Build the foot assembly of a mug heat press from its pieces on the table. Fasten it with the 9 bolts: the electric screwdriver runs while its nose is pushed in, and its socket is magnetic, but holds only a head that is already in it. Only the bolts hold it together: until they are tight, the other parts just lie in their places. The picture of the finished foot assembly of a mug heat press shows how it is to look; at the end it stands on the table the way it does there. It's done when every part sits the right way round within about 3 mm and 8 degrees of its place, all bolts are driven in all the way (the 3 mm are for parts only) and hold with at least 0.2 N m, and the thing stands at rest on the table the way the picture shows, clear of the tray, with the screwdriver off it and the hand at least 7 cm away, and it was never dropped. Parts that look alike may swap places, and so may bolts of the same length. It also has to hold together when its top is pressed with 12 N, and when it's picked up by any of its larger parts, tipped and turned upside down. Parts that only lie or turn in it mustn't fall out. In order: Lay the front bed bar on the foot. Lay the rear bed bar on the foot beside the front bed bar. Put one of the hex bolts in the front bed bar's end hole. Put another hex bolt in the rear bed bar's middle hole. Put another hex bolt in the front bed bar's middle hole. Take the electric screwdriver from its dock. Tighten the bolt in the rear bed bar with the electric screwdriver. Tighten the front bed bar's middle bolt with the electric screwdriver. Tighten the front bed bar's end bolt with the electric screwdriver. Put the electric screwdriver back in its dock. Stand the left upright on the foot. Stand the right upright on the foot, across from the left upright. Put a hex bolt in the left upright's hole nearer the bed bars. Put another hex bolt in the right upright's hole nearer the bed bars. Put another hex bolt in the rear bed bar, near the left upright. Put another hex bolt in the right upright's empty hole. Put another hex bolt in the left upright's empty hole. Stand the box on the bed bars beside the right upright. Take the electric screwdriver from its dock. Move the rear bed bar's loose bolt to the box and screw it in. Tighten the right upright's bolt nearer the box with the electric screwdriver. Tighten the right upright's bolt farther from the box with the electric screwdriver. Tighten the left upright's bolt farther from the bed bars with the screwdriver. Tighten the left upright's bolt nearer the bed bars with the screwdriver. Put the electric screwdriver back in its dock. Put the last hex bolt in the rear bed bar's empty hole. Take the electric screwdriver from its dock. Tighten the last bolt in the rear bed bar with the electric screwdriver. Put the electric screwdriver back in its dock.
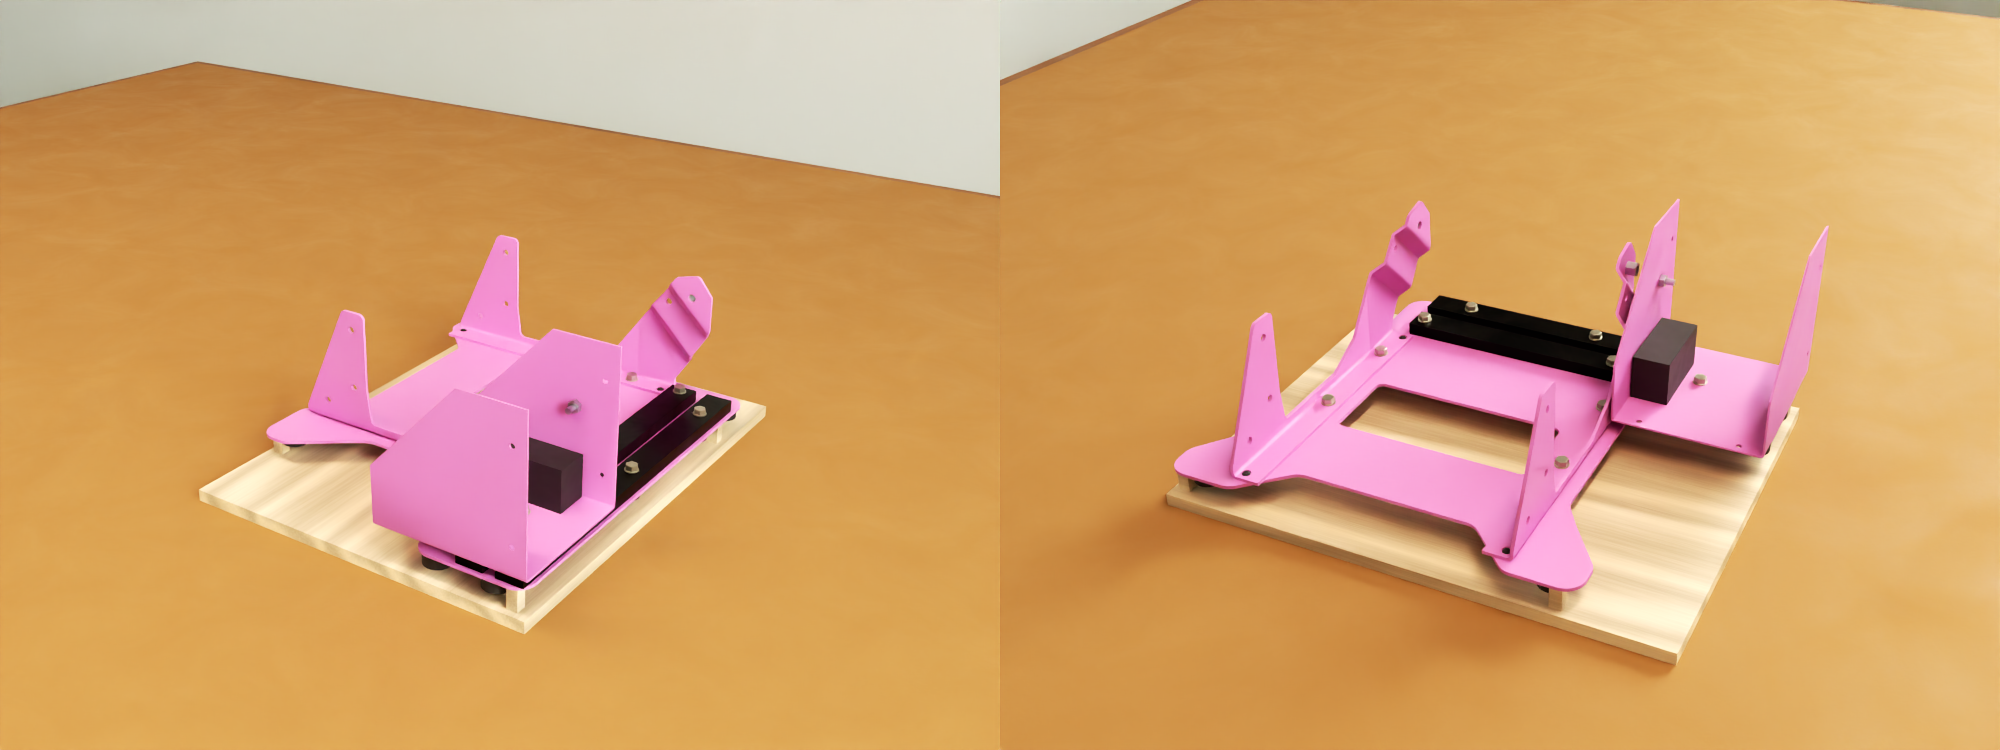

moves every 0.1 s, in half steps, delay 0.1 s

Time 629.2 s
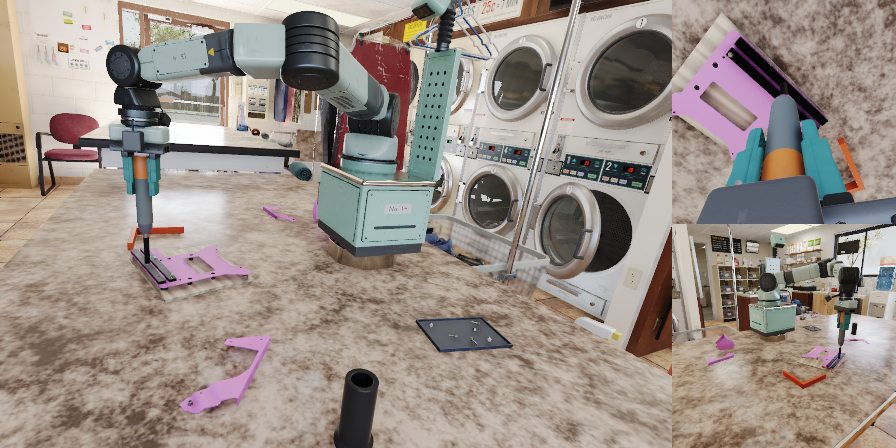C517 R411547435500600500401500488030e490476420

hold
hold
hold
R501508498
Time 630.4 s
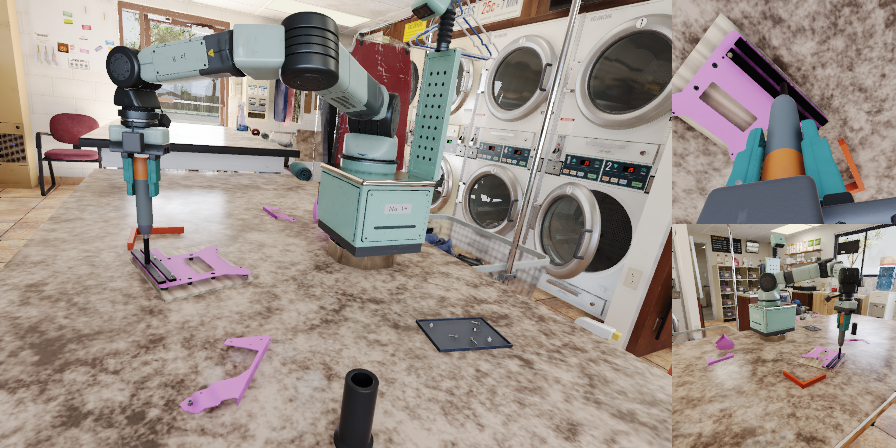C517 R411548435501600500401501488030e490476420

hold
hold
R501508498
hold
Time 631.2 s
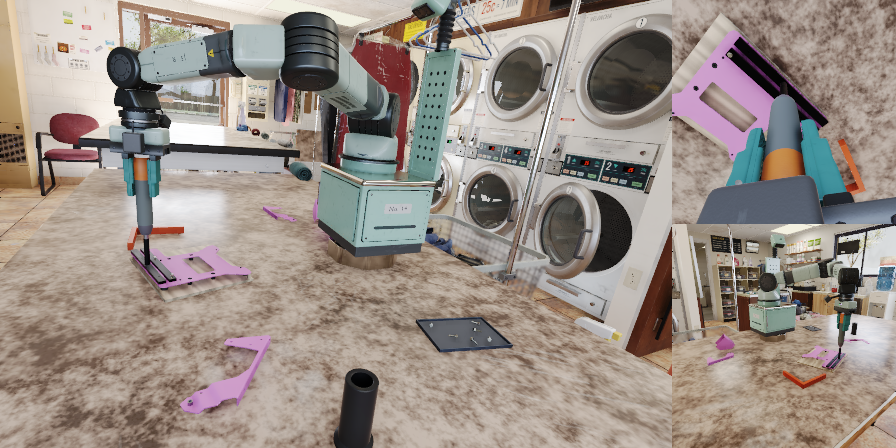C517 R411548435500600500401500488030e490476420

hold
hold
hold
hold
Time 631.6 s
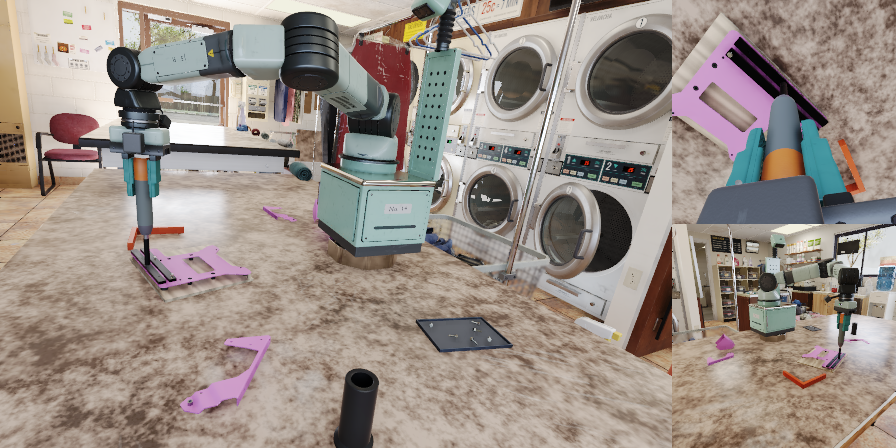C517 R411548435501600500401500488030e490476420

R502506500
R502448500
R502366501e510436516
R500378502
R500472502
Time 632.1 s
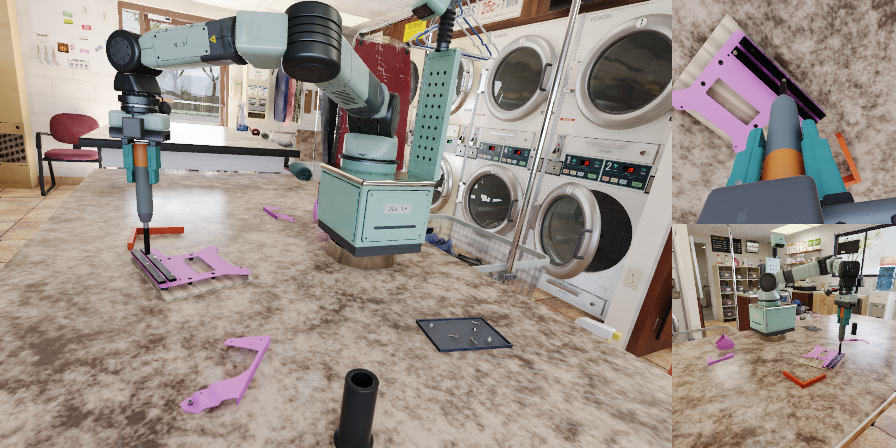C517 R411536435501600500401501488030e491470422

R500530500
R500520500
hold
hold
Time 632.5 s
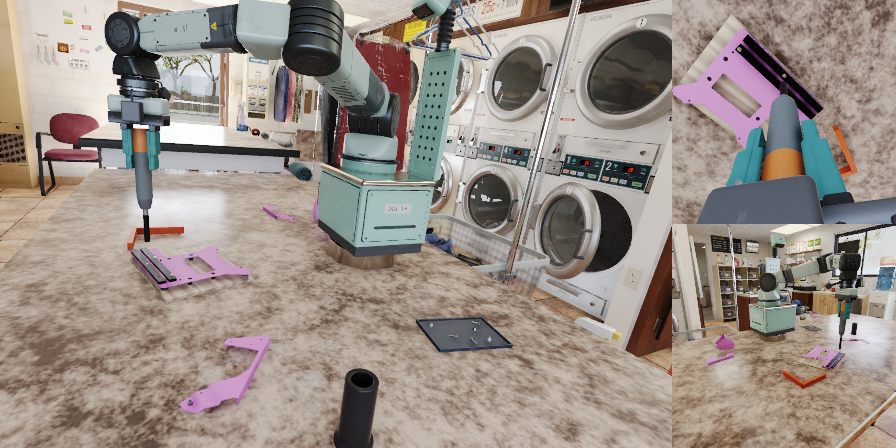C517 R411534435501600500401501488030e491470422

hold
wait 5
R501500504
R503506520500504500500
R504512532500506500500
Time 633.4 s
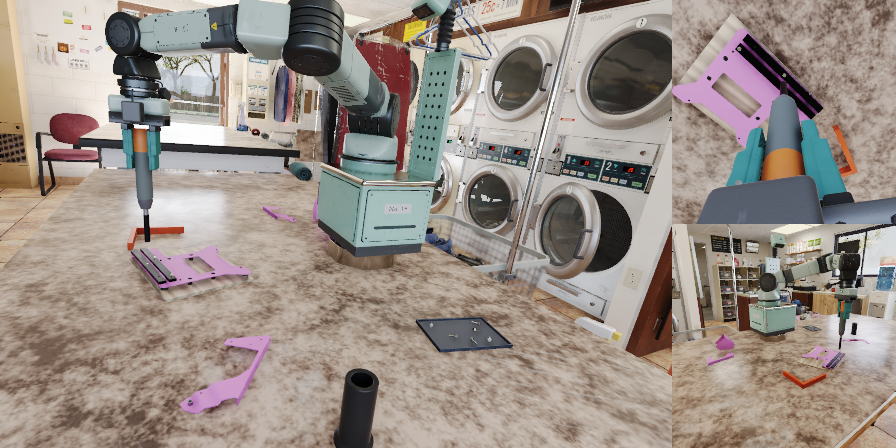C517 R411534436501600500401501488030e491469422

R503516530
R503516522500504500500
hold
hold
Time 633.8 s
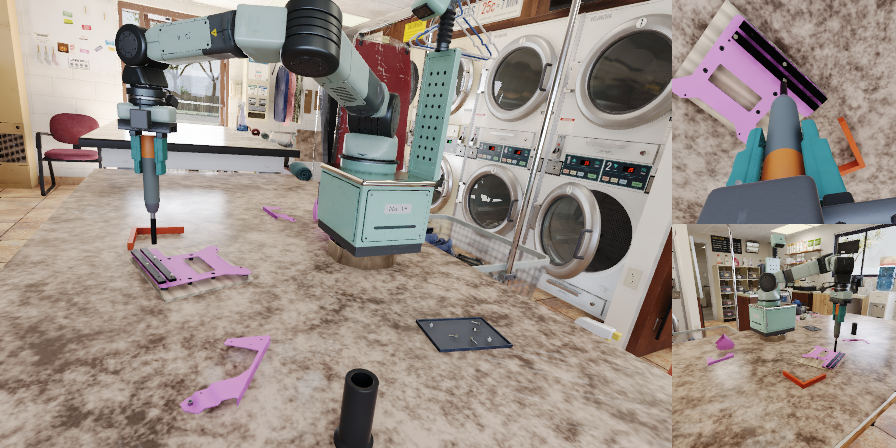C517 R412538441501600499400501492030e490470422

R500498500
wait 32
R500502500
R500506500
R498508500
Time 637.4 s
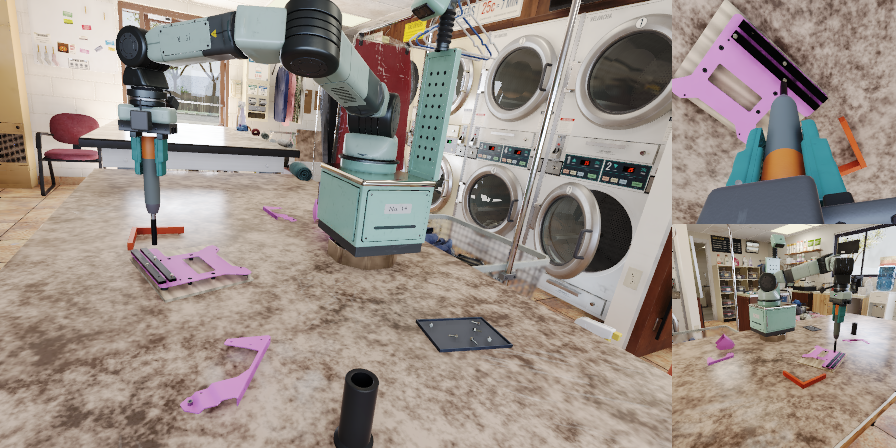C517 R412538441501600499400501492030e490470422

R499508502
R499510502
R499510502
R497510503
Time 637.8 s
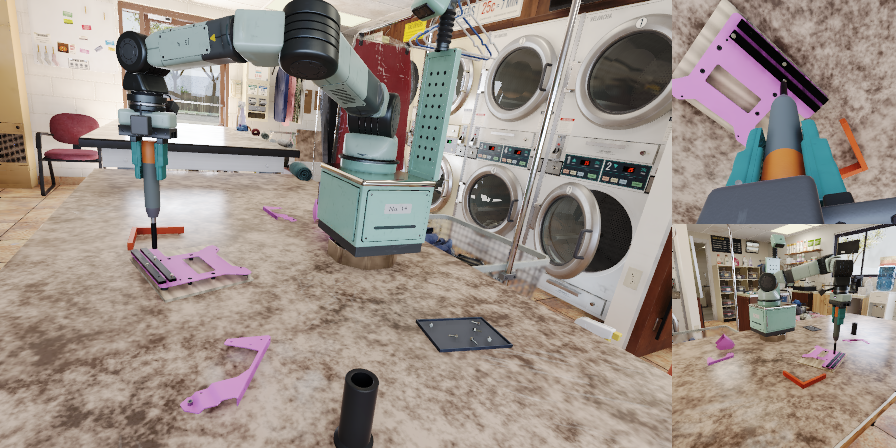C517 R412541442501600499400501492030e490471422

R496510501
R498510500
R500510498
R500508498
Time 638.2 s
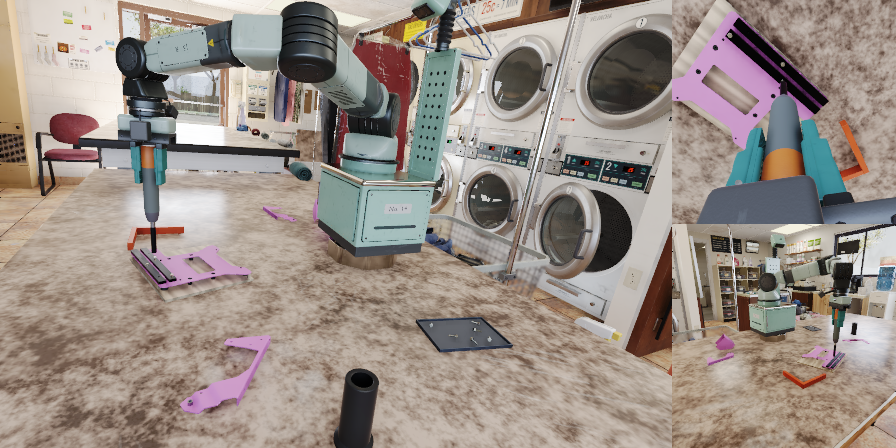C517 R411543442501600500400501492030e489473422

R501508498
R502508500
R500506502
R500504502
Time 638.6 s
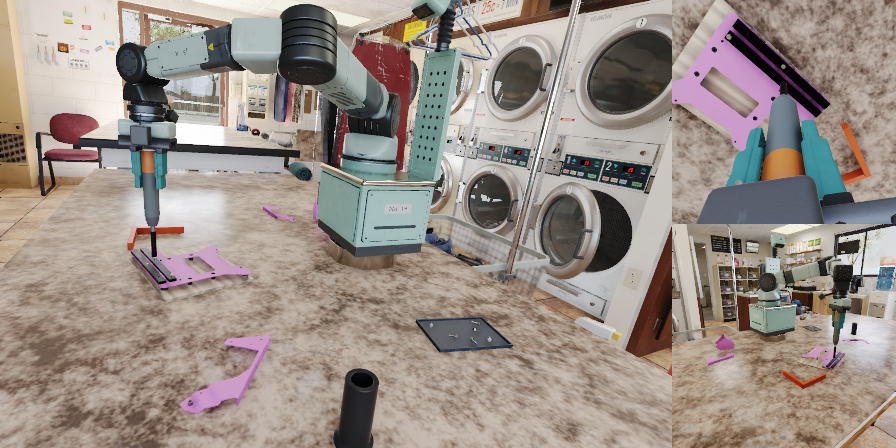C517 R411545442501600499400501492030e489474422

R500506502
R500508500
R500510498
R500512498
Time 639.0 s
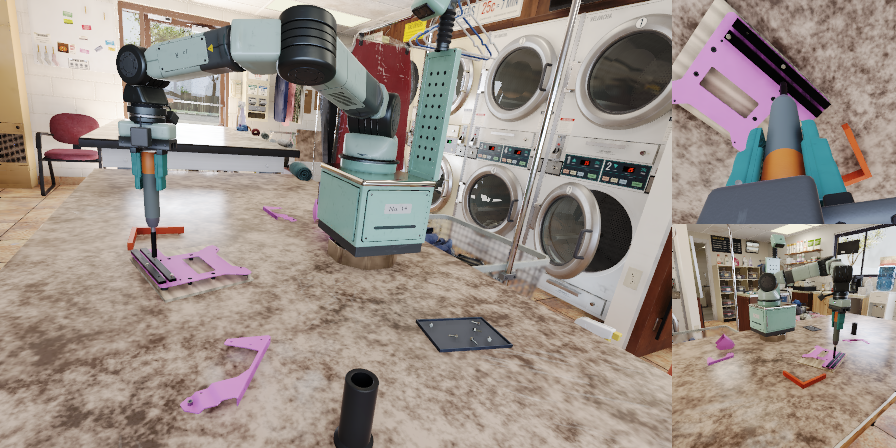C517 R411546442501600499400501492030e489474422

R502512500
hold
hold
R502508500
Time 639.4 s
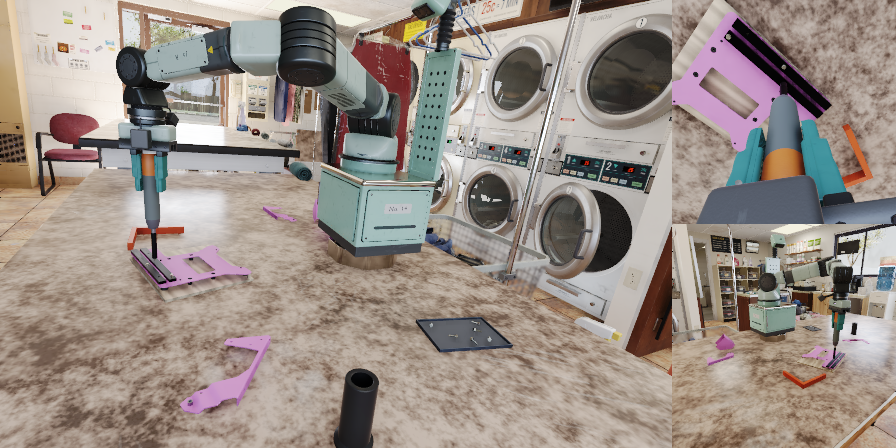C517 R411547442501600499400501492030e489474421

hold
hold
hold
R500508500
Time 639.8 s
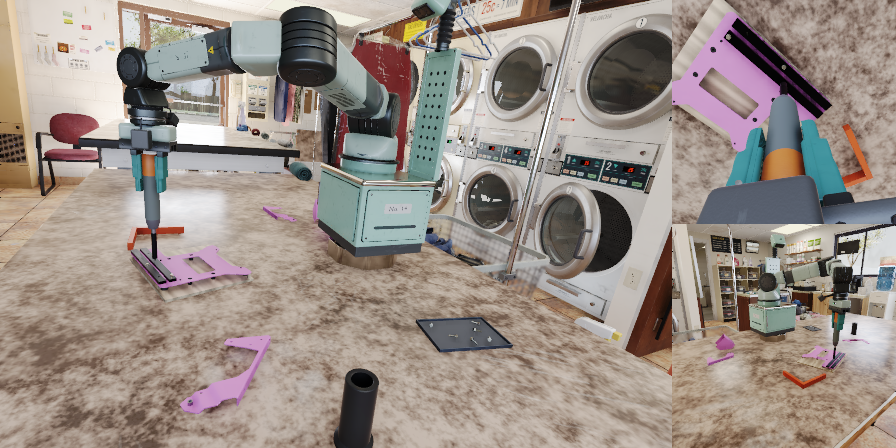C517 R411547442501600500400501492030e489474421

hold
hold
R502510500
hold
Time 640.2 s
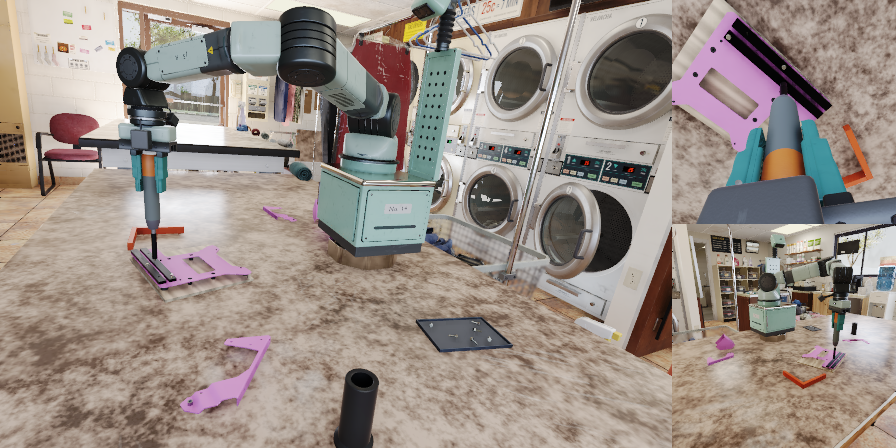C517 R411547442501600500400501492030e489474421

hold
hold
hold
hold
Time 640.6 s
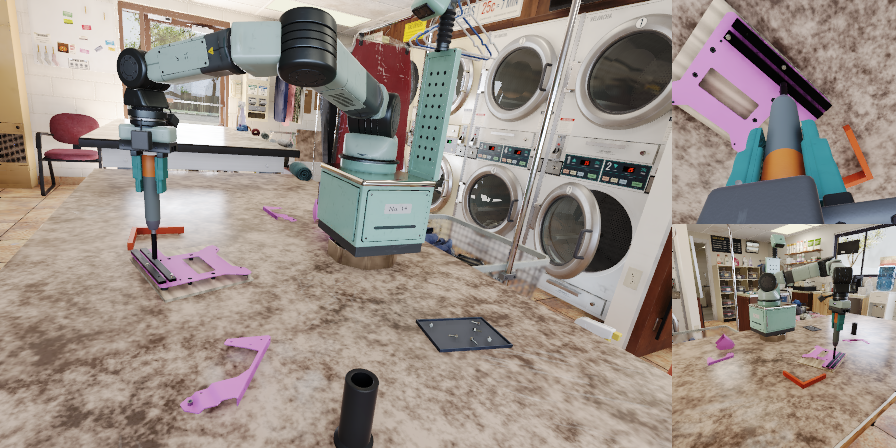C517 R411547442501600500400501492030e489474421

R502510500
hold
R500508498
R500508500e501512496
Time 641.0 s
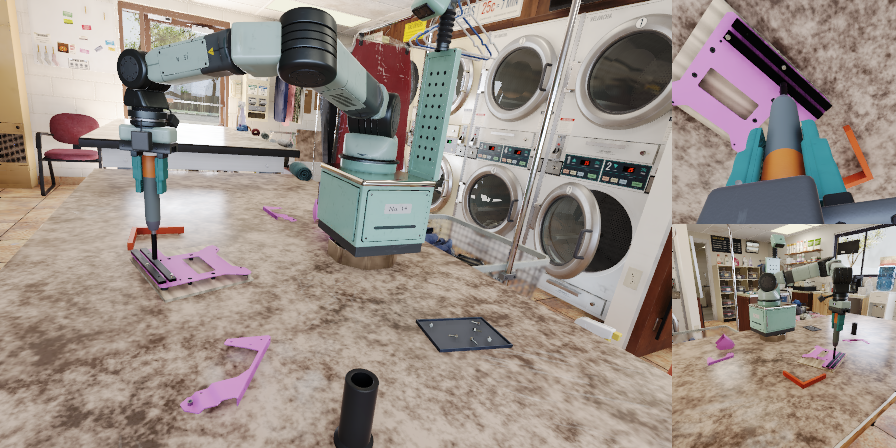C517 R411547442501600500400501492030e489475421

hold
hold
hold
hold
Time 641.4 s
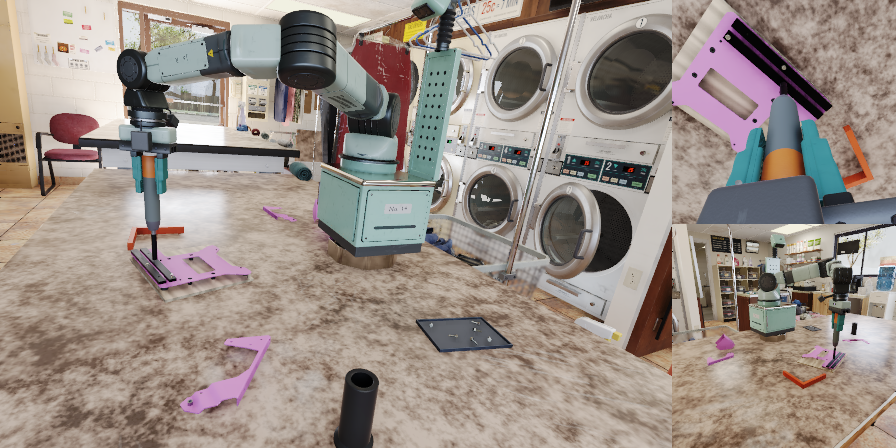C517 R411548442501600500400501492030e489476421

R500508500
hold
hold
hold
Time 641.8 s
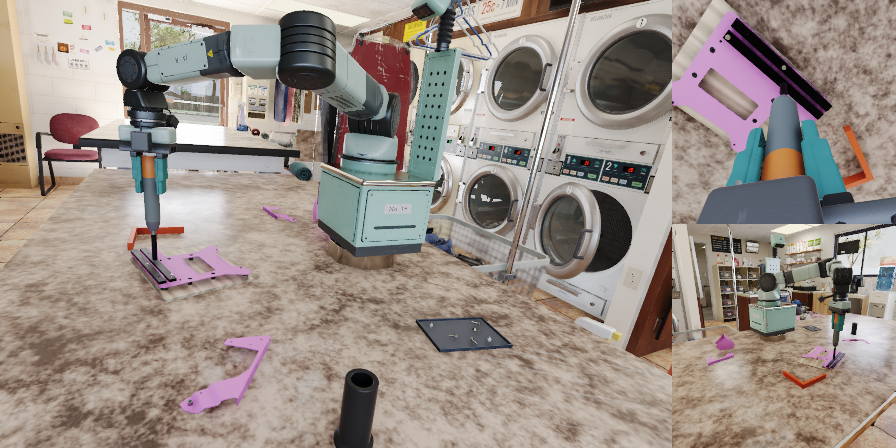C517 R411548442501600500400501492030e489476421

hold
R500508500
hold
hold
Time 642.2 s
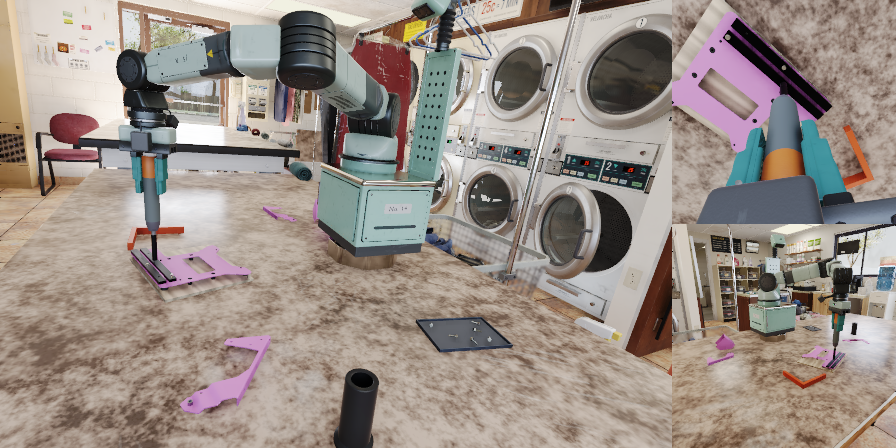C517 R411548442501600499400501492030e489476421

hold
R502508500
hold
hold
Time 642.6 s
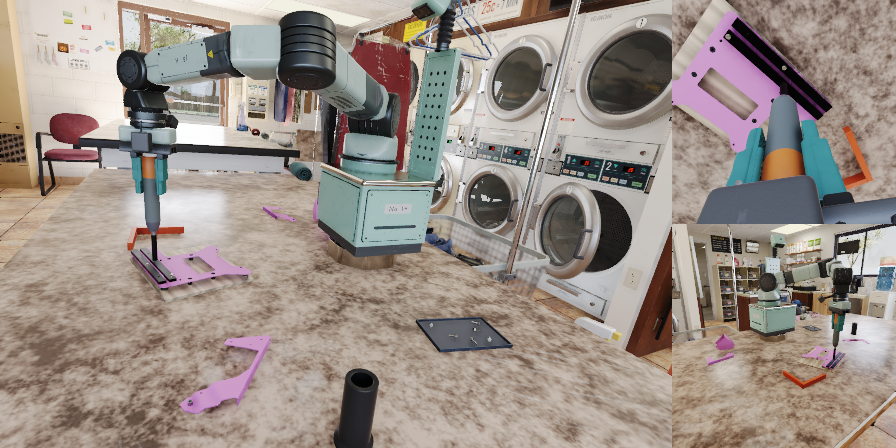C517 R411548442501600500400501491030e489476421

hold
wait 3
R500504500
R500442498
R500356494
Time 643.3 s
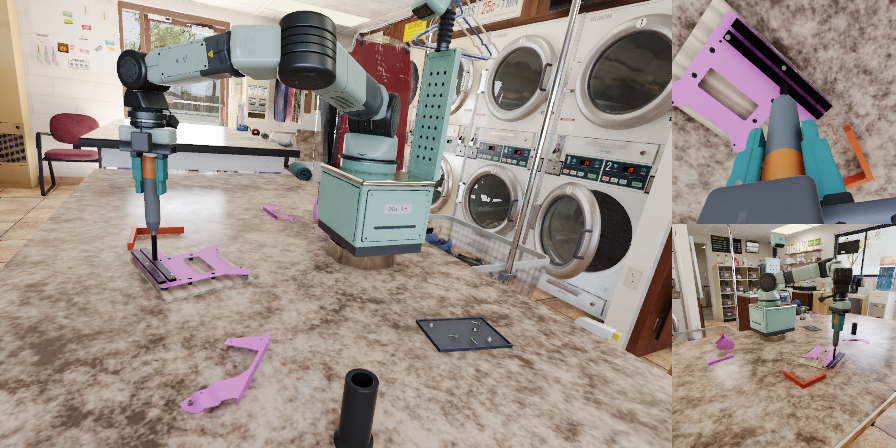C517 R411547442501600500400501492030e489476421

R499370496
R497472503e500494502
R497532505
R499524502
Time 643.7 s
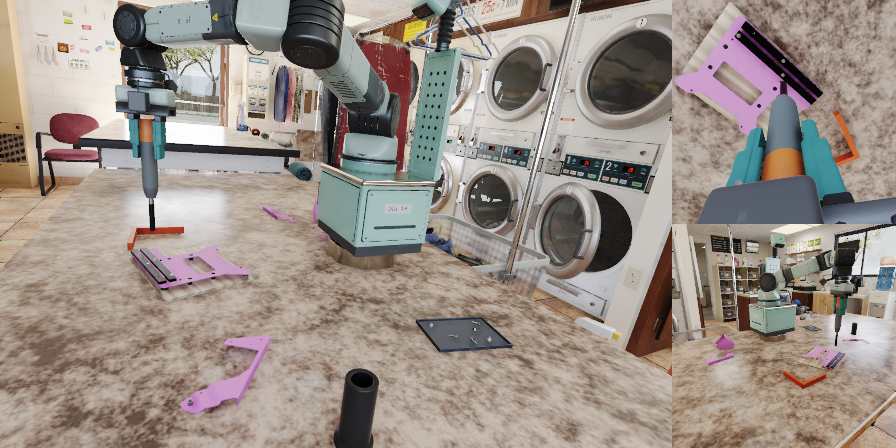C517 R411532441501600500400501492030e490466423

hold
hold
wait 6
R507500494500498500500
R523502476500494500500
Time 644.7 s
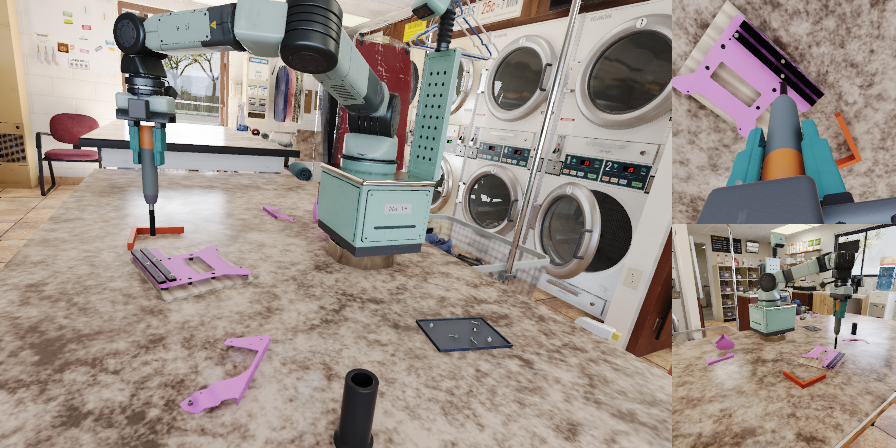C517 R411533442501600499400501492030e490468423

R540502455500490500500
R551502440500486500500
R556502434500484500500
R557508438500486500500
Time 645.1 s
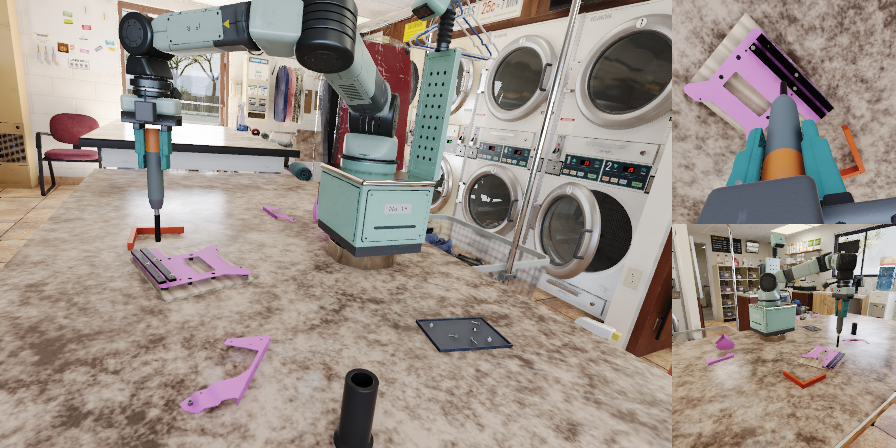C517 R418534434501600499401501485030e498468420

R549510448500488500500
R534512465500492500500
R518510481500494500500e522512490
R508506492
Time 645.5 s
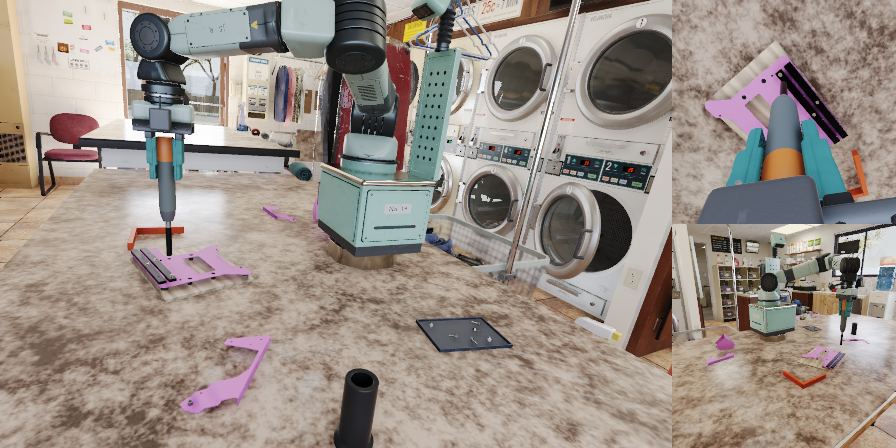C517 R428536423501600500403500477030e509468416

hold
hold
hold
hold
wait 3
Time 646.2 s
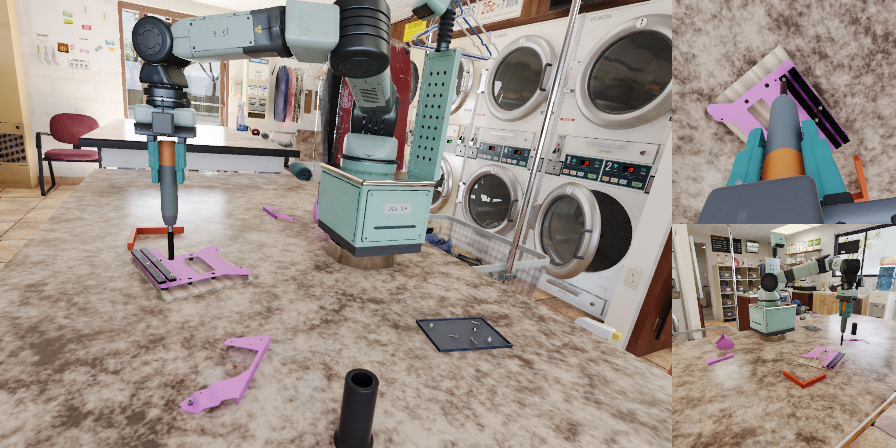C517 R429537422501600500403501475030e510469416

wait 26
R500502502
R500506502
R500510500
R498510500
R499510502
